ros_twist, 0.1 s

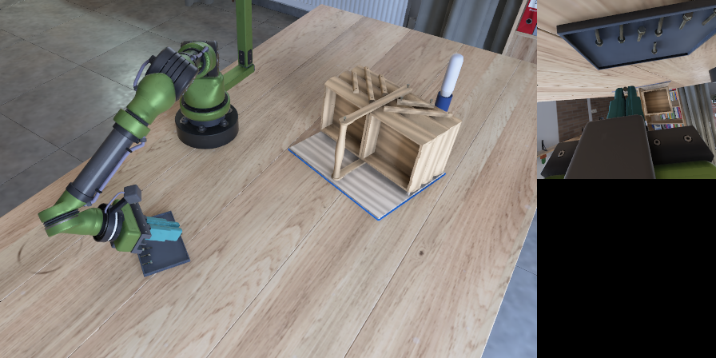R 215 -353 821, 38 71 -59, -88 47 0, 6. Camera 708 -728 1533, -41 59 -69, 82 57 1

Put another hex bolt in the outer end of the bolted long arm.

twist: {linear: {x: 0.174, y: 0.058, z: 0.068}, angular: {x: -0.41, y: 0.19, z: 0.34}}
gripper: {position: 0.000}
